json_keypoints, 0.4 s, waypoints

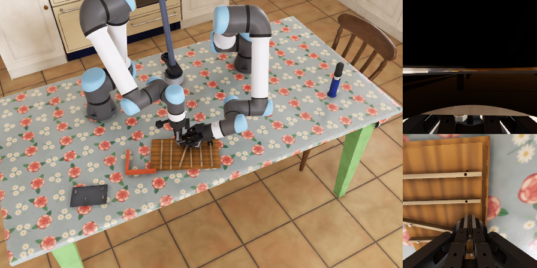R 448 -158 802, 0 1 -100, -91 43 0, 4. L 456 -139 798, -39 -84 -38, 91 -42 0, 30. Camera 1603 -565 2151, -62 28 -73, 42 91 -1
{"right": {"points": [447.2, -158.2, 922.1, 458.7, -162.7, 802.2, 436.7, -152.4, 802.1]}, "left": {"points": [503.0, -38.1, 842.9, 478.8, -149.5, 797.9, 433.8, -128.6, 797.7]}}

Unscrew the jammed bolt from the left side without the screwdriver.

{"right": {"points": [447.9, -158.0, 918.1, 457.7, -161.8, 798.2, 439.2, -153.0, 798.1]}, "left": {"points": [502.6, -38.4, 842.9, 473.6, -147.6, 797.9, 437.7, -130.8, 797.7]}}
